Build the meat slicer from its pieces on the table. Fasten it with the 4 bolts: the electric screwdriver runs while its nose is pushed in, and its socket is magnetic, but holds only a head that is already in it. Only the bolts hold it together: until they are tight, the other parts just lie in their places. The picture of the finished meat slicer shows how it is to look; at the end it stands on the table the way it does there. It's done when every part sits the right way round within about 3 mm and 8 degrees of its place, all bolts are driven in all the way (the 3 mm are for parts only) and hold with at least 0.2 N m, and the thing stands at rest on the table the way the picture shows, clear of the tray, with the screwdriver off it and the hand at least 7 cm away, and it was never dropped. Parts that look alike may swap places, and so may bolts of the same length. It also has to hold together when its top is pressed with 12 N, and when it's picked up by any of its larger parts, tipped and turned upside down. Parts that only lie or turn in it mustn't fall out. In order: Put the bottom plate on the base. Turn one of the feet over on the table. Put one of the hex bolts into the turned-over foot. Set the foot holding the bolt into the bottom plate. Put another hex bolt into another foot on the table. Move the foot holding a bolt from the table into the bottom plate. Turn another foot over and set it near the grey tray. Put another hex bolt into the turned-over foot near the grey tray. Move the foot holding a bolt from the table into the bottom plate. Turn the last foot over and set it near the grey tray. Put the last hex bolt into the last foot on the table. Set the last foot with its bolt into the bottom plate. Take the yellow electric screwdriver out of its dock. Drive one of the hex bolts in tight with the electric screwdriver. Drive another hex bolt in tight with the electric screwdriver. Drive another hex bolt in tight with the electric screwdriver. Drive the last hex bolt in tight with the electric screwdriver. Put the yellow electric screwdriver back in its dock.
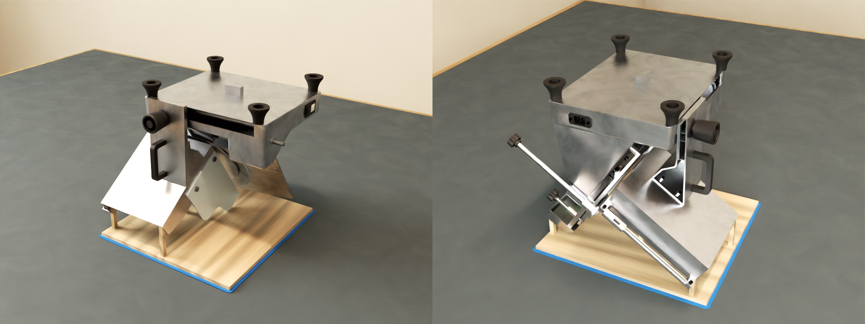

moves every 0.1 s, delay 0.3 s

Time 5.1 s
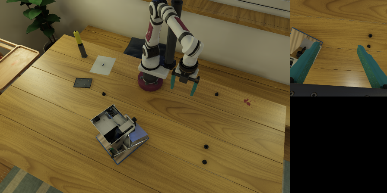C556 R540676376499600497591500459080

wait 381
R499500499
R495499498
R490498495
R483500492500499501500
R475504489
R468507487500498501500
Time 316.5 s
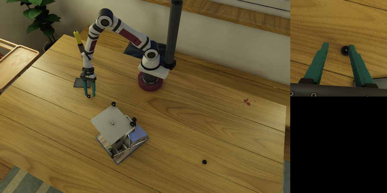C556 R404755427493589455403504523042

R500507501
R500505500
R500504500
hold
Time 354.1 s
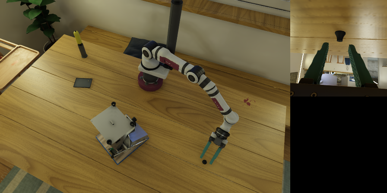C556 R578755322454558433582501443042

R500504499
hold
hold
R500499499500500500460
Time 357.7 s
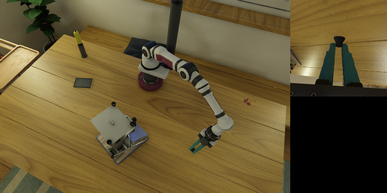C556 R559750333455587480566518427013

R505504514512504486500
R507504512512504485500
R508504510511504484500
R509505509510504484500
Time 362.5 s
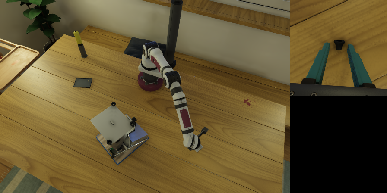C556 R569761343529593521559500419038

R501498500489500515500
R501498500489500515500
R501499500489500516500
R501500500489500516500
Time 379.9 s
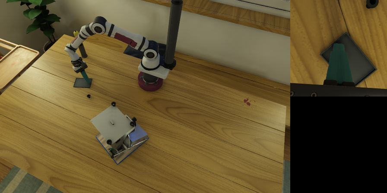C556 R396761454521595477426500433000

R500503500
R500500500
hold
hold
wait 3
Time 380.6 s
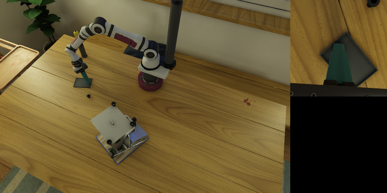C556 R396762454521595477426500433000

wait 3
R500499500
R499499501
R498500502
R498500503
R497500504
R496500504
R497500503
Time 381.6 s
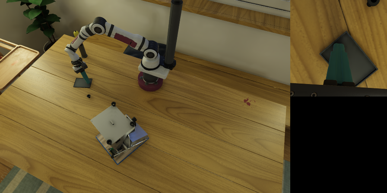C556 R395762454521595477426500433000

R498500502
R498500502
R499499501
R500498499
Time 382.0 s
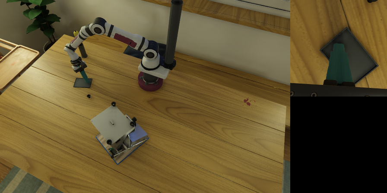C556 R394762455521595477426500433000

R501497498
R502494498
R502494499
hold
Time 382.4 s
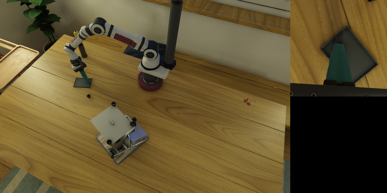C556 R394761456521595477426500433000

hold
hold
hold
hold
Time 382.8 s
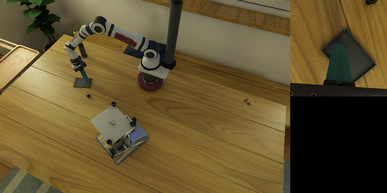C556 R394759455521595477426500433000

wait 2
R500500500501501500514
R499500500503504501513
R499499501505507503500
R499499502507510504500
R499500502508513504500
R499500503509514505500
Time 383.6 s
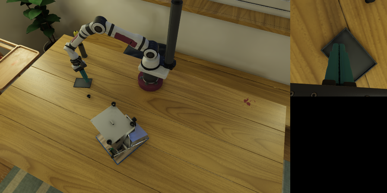C556 R394760456519596479423501436008

R499499503509513505500
R499499502509513505500
R499499502509513504500
R499499502507511504500
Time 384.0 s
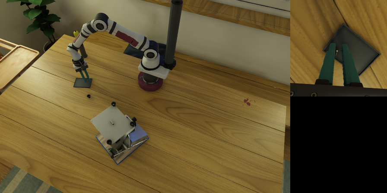C556 R394759457509599489412502452013

R499500502506508503500
R500500502504506502500
R500499501503504501500
hold
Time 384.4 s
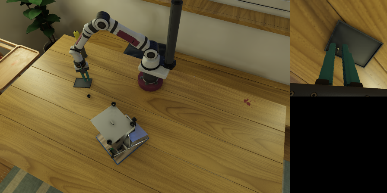C556 R393759459501600500405501469013

R500500500
hold
hold
hold
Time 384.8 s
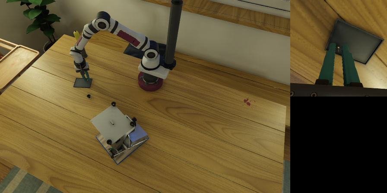C556 R393759460500600504404501474013

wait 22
R500501500500498500500
R500502500500495500500
R500503500500494500500
R500502500500495500500
hold
hold
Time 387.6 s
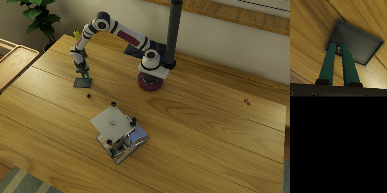C556 R393759460500600504405501470013

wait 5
R500502500
R500504499
R500505499
R500505500
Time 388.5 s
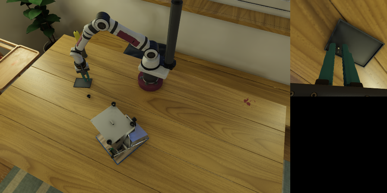C556 R393760459500600504406501466013

R500504501
R500504501
R500503500
R500500500
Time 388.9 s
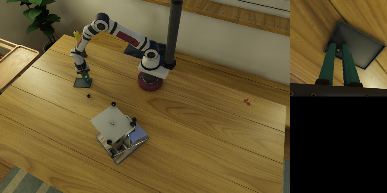C556 R393762459500600504406501466013

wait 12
R500500500500500500487
hold
hold
hold
hold
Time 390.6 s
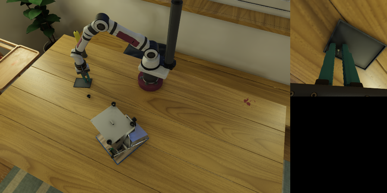C556 R393762459500600504406501466013

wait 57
R500499500
R500495500
R501491499
R506487497498501498500
R513486496496502494500
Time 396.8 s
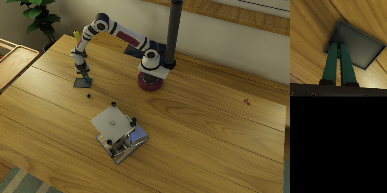C556 R393762459500600504406501466006

R519491493493502491500
R523495489490503489500
R526497485487503488500
R525497482485503489500
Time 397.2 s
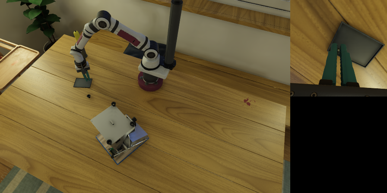C556 R396757458503600501406503467006

R522497480484504490500
R519496479484504491500
R516495478483504492500
R513494477482504493500
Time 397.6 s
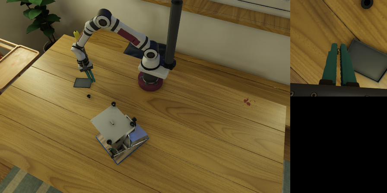C556 R406756452518597483405512470006

R509494478482505494500
R505493478482505496500
R502493479482505497500
R499494480482506498500
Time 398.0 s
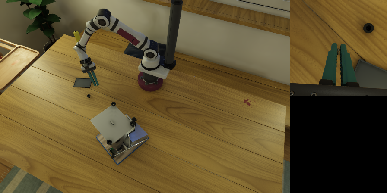C556 R413754443527587459405516472006

R496495482482507500500
R493495484482508501500
R490495486483509502500
R487496489484510503500
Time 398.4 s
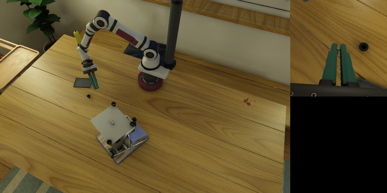C556 R414751434527571435404514476006

R485498491485510503500
R483499494486511504500
R483502497488511505500
R484505499490511505500
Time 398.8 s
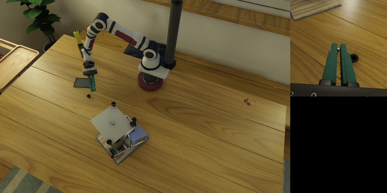C556 R410749428516553416401507486006

R487509500492509504500
R491514500495506503500
R495513500497503501500
R499510501
